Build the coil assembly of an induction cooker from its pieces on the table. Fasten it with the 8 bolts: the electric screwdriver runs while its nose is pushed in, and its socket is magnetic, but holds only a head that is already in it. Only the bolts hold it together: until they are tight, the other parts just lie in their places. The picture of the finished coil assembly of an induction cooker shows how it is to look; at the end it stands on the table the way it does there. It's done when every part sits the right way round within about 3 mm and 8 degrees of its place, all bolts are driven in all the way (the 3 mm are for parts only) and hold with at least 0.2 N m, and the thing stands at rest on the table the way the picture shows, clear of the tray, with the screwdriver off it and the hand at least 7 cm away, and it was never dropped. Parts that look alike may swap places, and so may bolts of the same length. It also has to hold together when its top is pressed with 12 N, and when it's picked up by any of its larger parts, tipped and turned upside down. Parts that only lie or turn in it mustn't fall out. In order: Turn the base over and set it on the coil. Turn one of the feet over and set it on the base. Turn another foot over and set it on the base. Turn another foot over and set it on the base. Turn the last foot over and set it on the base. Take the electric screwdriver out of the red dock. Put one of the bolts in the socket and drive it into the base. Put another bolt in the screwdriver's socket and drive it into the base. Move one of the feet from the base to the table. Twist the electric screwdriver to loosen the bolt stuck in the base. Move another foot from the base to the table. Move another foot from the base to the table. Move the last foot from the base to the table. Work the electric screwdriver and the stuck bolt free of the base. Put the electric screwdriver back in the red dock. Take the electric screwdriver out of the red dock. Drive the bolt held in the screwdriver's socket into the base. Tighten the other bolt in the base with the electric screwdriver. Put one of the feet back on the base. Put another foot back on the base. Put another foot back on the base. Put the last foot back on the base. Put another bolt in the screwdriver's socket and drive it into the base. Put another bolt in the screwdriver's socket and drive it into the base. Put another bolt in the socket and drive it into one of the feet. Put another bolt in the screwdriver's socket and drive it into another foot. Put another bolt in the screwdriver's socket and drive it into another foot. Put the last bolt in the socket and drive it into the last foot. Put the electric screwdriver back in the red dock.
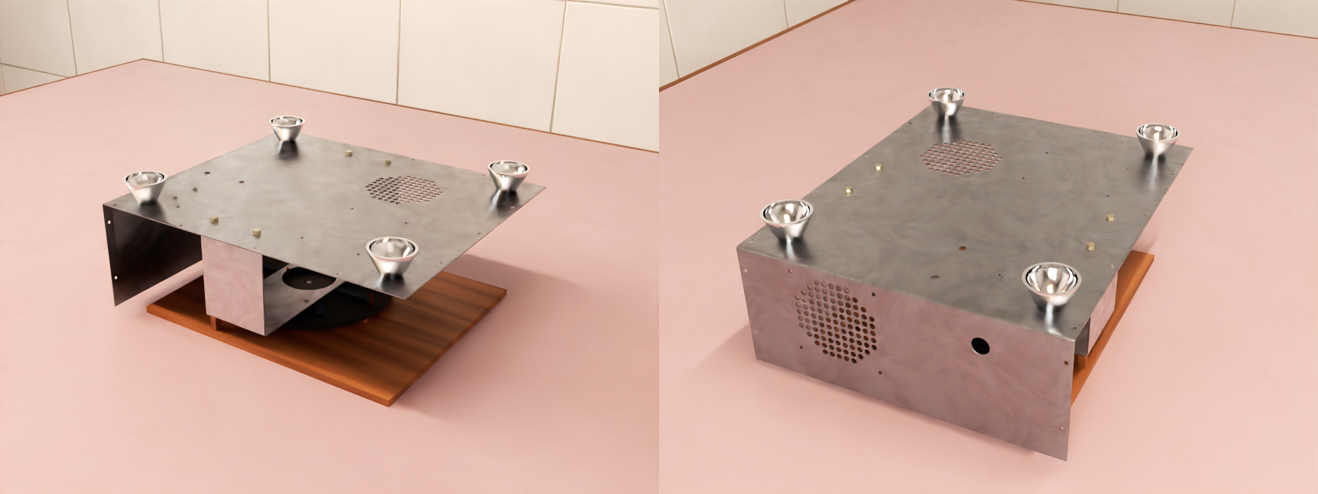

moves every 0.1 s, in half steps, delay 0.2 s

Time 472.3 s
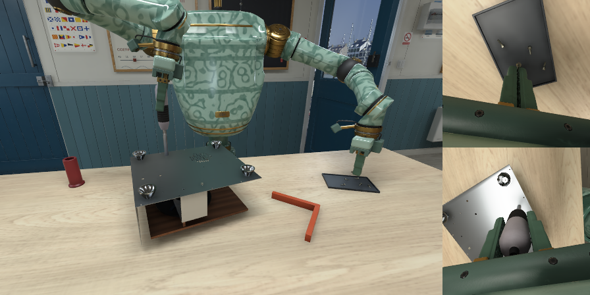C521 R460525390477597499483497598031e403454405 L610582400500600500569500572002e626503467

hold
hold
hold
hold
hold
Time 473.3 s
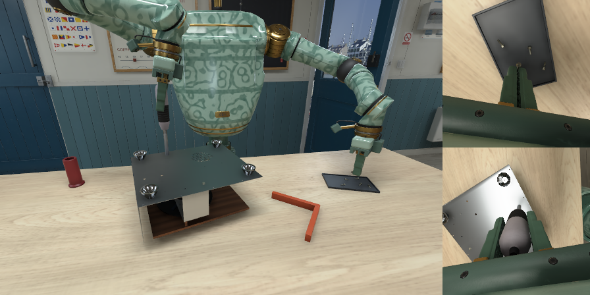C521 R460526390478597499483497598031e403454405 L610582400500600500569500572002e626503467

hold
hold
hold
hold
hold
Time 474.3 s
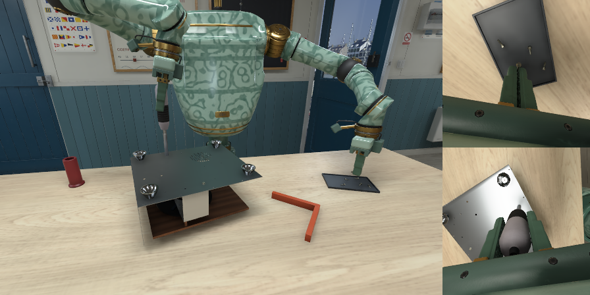C521 R460525390477597499483497598031e403454405 L610582400500600500569500572002e626503467

hold
hold
hold
hold
hold
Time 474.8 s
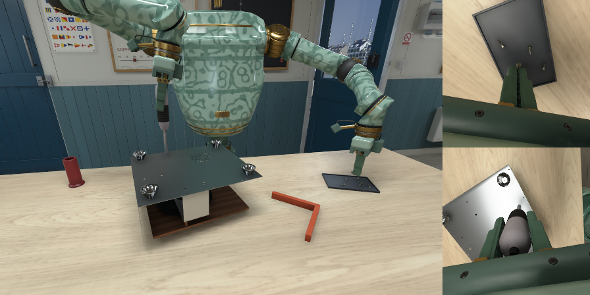C521 R460526390478597499483497598031e403454405 L610582400500600500569500572002e626503467

hold
hold
hold
hold
hold
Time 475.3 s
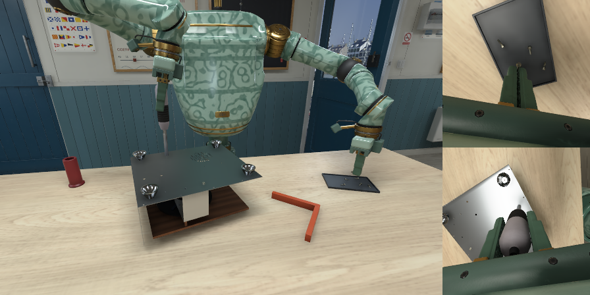C521 R460525390478597499483497598031e403454405 L610582400500600500569500572002e626503467

hold
hold
hold
hold
hold
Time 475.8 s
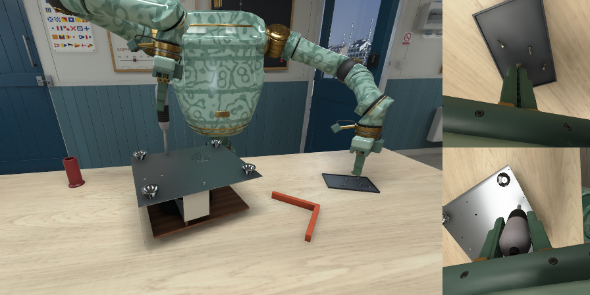C521 R460526390478597499483497598031e403454405 L610582400500600500569500572002e626503467

hold
hold
hold
hold
hold
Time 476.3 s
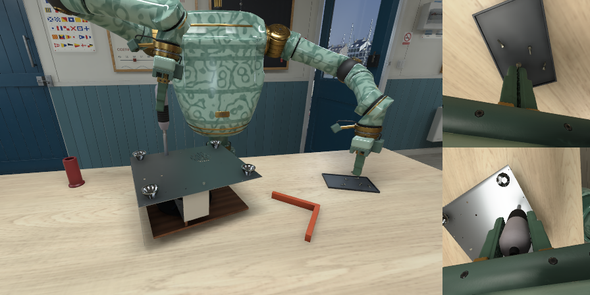C521 R460525390477597499483497598031e403454405 L610582400500600500569500572002e626503467

hold
hold
hold
hold
hold
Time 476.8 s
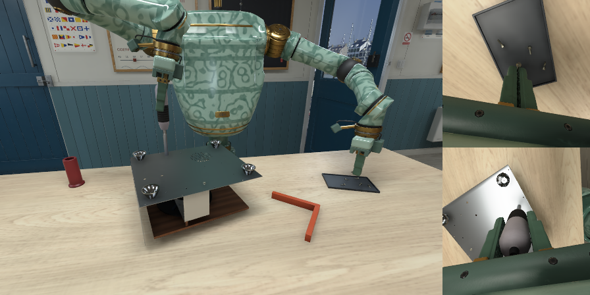C521 R460525390478597499483497598031e403454405 L610582400500600500569500572002e626503467

hold
hold
hold
hold
hold
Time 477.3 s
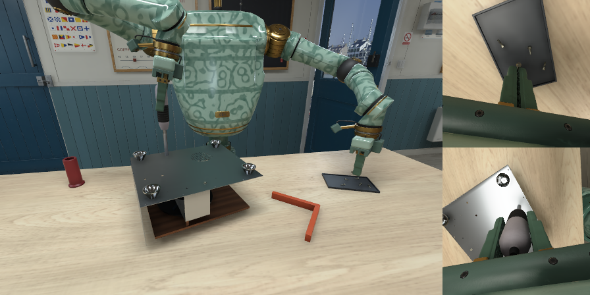C521 R460525390477597499483497598031e403454405 L610582400500600500569500572002e626503467

hold
hold
hold
hold
hold
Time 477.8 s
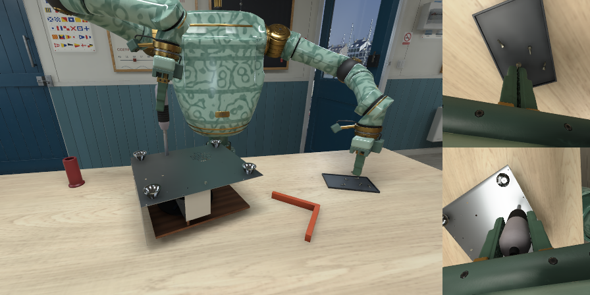C521 R460526390477597499483497598031e403454405 L610582400500600500569500572002e626503467

hold
hold
hold
hold
hold
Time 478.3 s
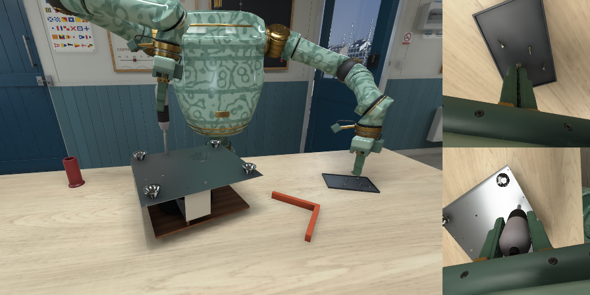C521 R460526390477597499483497598031e403454405 L610582400500600500569500572002e626503467

hold
hold
hold
hold
hold
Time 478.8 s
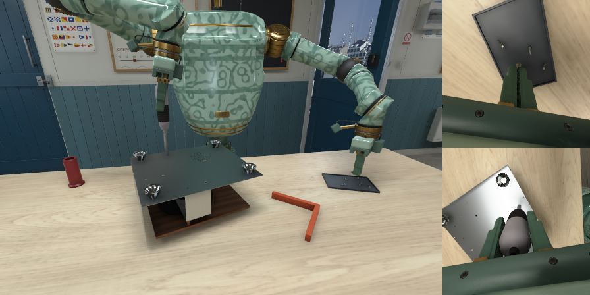C521 R460525390477597499483497598031e403454405 L610582400500600500569500572002e626503467

hold
hold
hold
hold
hold
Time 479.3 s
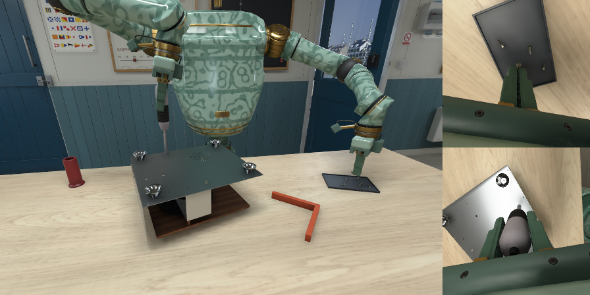C521 R460526390477597499483497598031e404454405 L610582400500600500569500572002e626503467

hold
hold
hold
hold
hold
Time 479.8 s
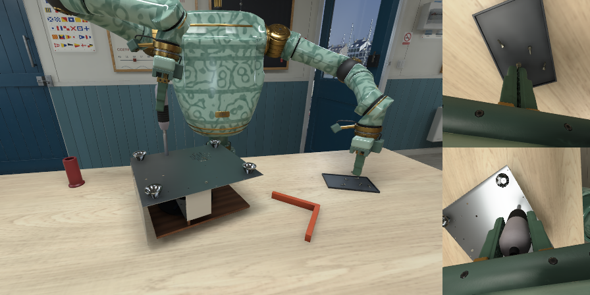C521 R460525390478597499483497598031e403454405 L610582400500600500569500572002e626503467

hold
hold
hold
hold
hold
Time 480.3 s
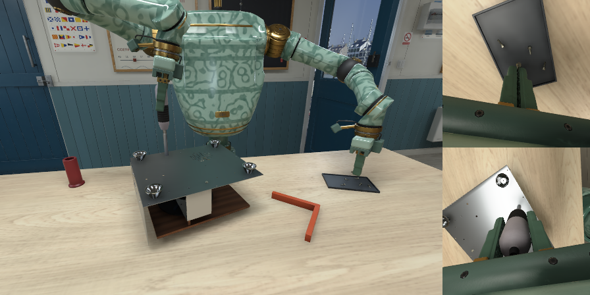C521 R460525390477597499483497598031e403454405 L610582400500600500569500572002e626503467

hold
hold
hold
hold
hold
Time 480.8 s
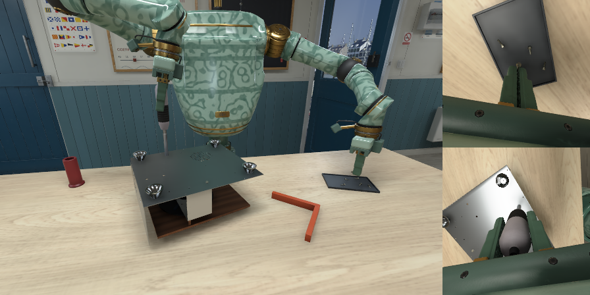C521 R460526390478597499483497598031e403454405 L610582400500600500569500572002e626503467

hold
hold
hold
hold
hold
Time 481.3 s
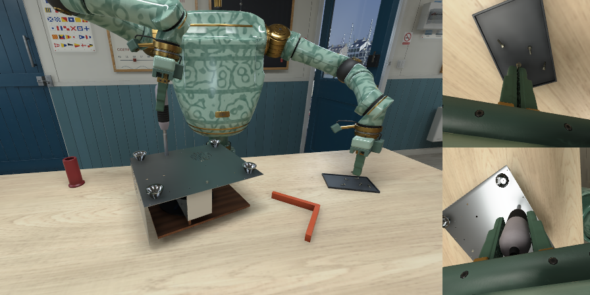C521 R460525390477597499483497598031e403454405 L610582400500600500569500572002e626503467

hold
hold
hold
hold
hold
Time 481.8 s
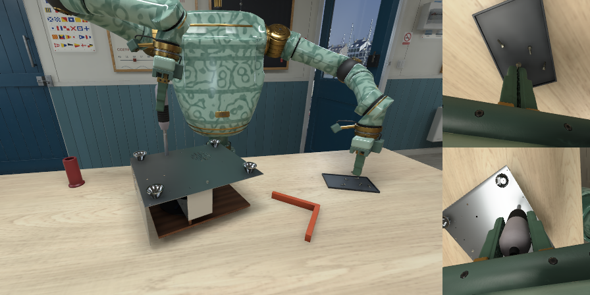C521 R460526390477597499483497598031e403454405 L610582400500600500569500572002e626503467

hold
hold
hold
hold
hold
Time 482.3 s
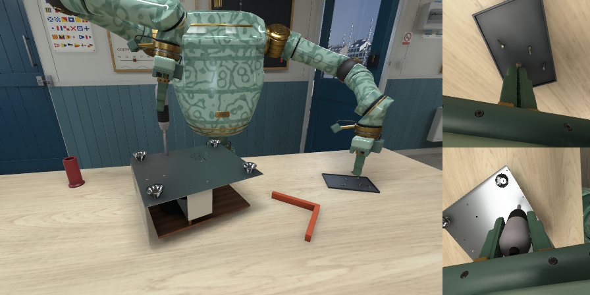C521 R460525390478597499483498598031e403454405 L610582400500600500569500572002e626503467

hold
hold
hold
hold
hold
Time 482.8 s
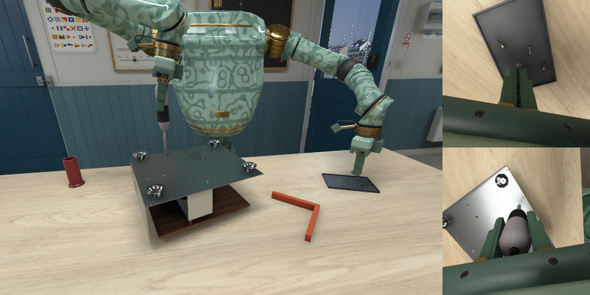C521 R460525390477597499483497598031e403454405 L610582400500600500569500572002e626503467

hold
hold
hold
hold
hold
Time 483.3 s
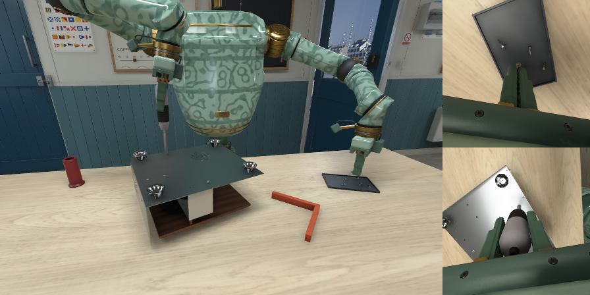C521 R460526390477597499483497598031e403454405 L610582400500600500569500572002e626503467

hold
hold
hold
hold
hold
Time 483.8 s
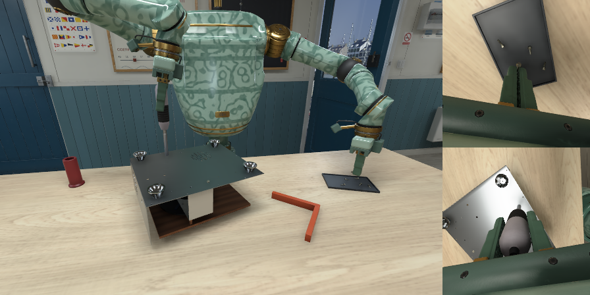C521 R460525390478597499483497598031e403454405 L610582400500600500569500572002e626503467

hold
hold
hold
hold
hold
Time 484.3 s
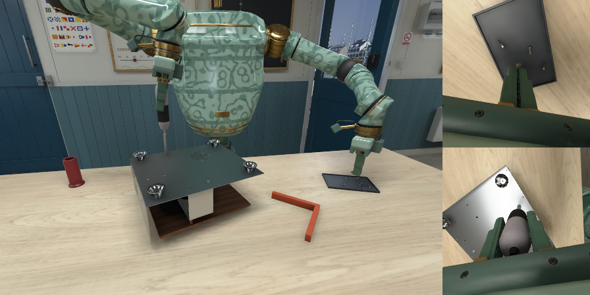C521 R460525390478597499483497598031e403454405 L610582400500600500569500572002e626503467

hold
hold
hold
hold
hold
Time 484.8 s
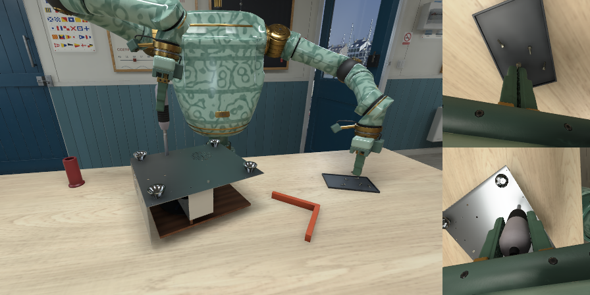C521 R460526390477597499483497598031e403454405 L610582400500600500569500572002e626503467

hold
hold
hold
hold
hold
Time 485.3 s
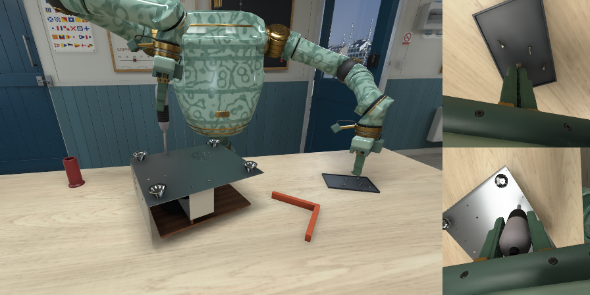C521 R460525390477597499483497598031e403454405 L610582400500600500569500572002e626503467

hold
hold
hold
hold
hold
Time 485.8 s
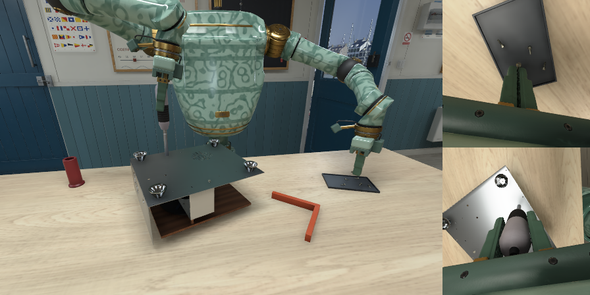C521 R460525390478597499483497598031e403454405 L610582400500600500569500572002e626503467

hold
hold
hold
hold
hold
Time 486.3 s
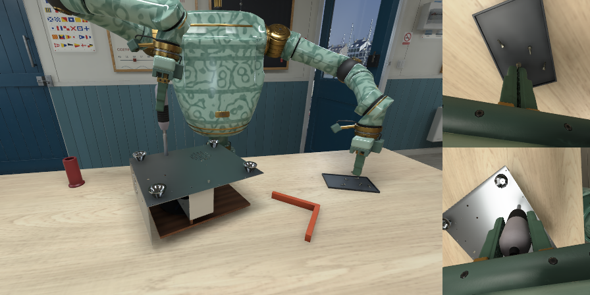C521 R460525390477597499483497598031e403454405 L610582400500600500569500572002e626503467

hold
hold
hold
hold
hold
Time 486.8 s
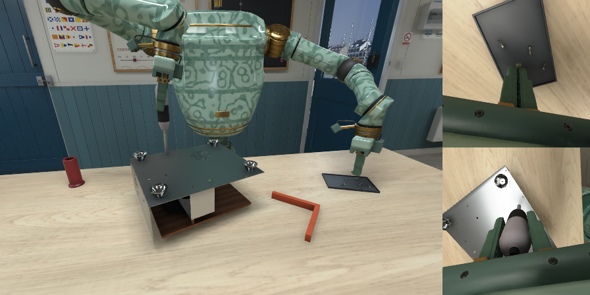C521 R460526390477597499483497598031e403454405 L610582400500600500569500572002e626503467

hold
hold
hold
hold
hold
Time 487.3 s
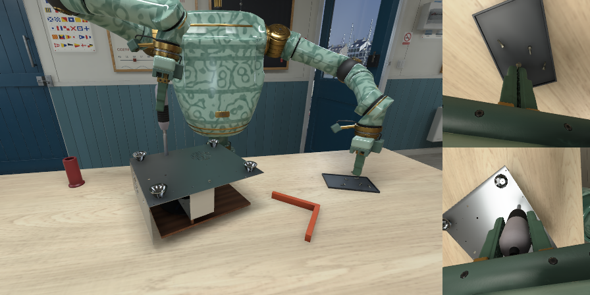C521 R460525390478597499483497598031e403454405 L610582400500600500569500572002e626503467

hold
hold
hold
hold
hold
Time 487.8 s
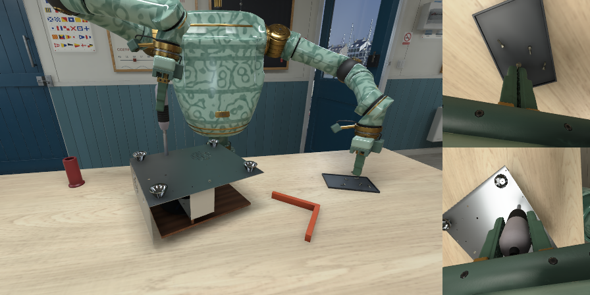C521 R460525390478597499483497598031e403454405 L610582400500600500569500572002e626503467

hold
hold
hold
hold
hold
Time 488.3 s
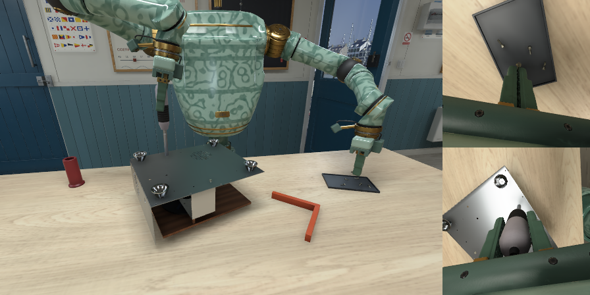C521 R460525390478597498483498598031e403454405 L610582400500600500569500572002e626503467

hold
hold
hold
hold
hold
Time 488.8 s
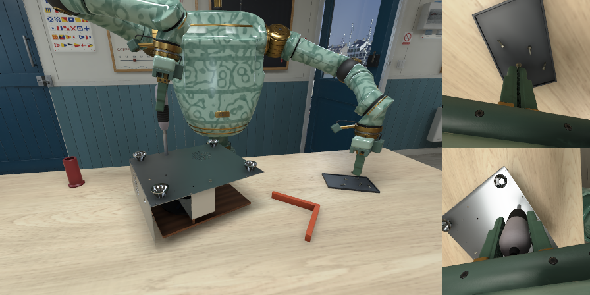C521 R460525390477597499483497598031e403454405 L610582400500600500569500572002e626503467

hold
hold
hold
hold
hold
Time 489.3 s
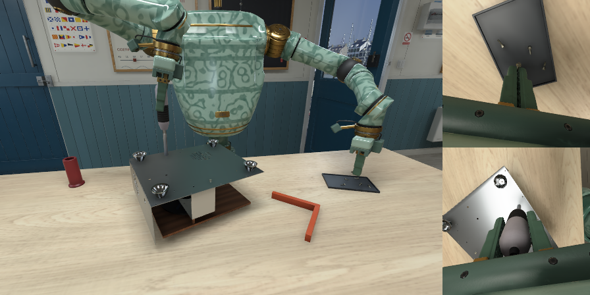C521 R460525390478597499483497598031e403454405 L610582400500600500569500572002e626503467

hold
hold
hold
hold
hold
